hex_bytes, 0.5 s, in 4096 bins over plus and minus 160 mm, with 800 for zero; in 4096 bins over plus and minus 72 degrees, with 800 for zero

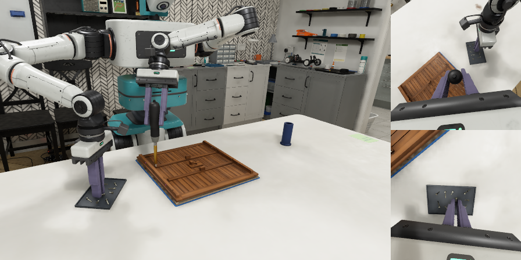R -263 441 654, 0 100 0, -17 0 -98, 8. L -121 274 796, -3 88 -48, -100 0 7, 34. Base. Camera 457, 1 35 94, 100 -3 0

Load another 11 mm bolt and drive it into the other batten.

7FD80581F8047FC800FFF7E580D847800800800FF1800800800
